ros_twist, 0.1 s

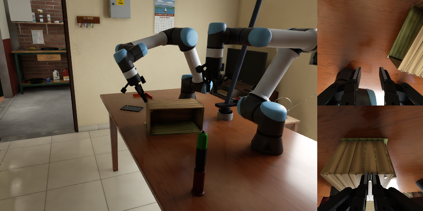R 565 -29 186, -46 9 -88, -20 -98 0, 6. L 329 280 300, -1 0 -100, 14 -99 0, 39. Camera 963 1176 561, -36 -88 -31, -93 37 2

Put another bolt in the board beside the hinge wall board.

right_twist: {linear: {x: 0.000, y: 0.000, z: 0.000}, angular: {x: 0.00, y: 0.00, z: 0.00}}
right_gripper: {position: 0.007}
left_twist: {linear: {x: 0.000, y: 0.000, z: 0.000}, angular: {x: 0.00, y: 0.00, z: 0.00}}
left_gripper: {position: 0.039}
